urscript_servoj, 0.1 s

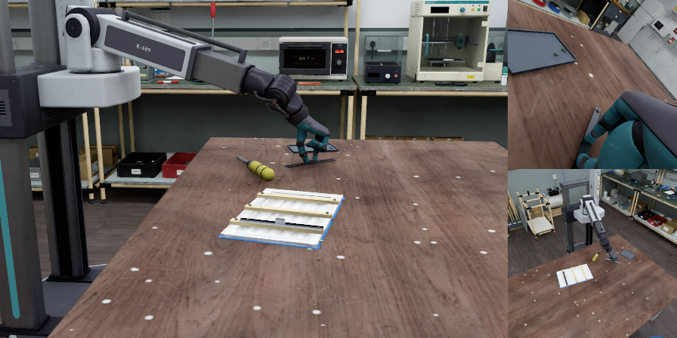R joints 16 74 124 33 -52 -62, 695 -89 779, 0 0 -100, 86 51 0, 0, tips 15 30 121, 16 59 122, 7 32 73, -8 29 66, -17 31 59. Torso joints 645. Base. Camera 660 -1649 1165, -8 96 -26, 100 8 0
servoj([0.2765, 1.2946, 0.124, 0.5825, -0.9117, -1.0877])
rq_move(254)
set_thumb([0.015, 0.030, 0.121])
set_index([0.016, 0.059, 0.122])
set_middle([0.007, 0.032, 0.073])
set_ring([-0.008, 0.029, 0.066])
set_little([-0.017, 0.031, 0.059])
set_torso([0.645])
set_base([0.000, 0.000, 0.0000])

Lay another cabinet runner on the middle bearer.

servoj([0.2775, 1.3153, 0.121, 0.5744, -0.9290, -1.0743])
rq_move(255)
set_thumb([0.016, 0.038, 0.119])
set_index([0.017, 0.051, 0.120])
set_middle([0.007, 0.033, 0.074])
set_ring([-0.008, 0.029, 0.065])
set_little([-0.016, 0.031, 0.060])
set_base([0.000, 0.000, -0.0001])
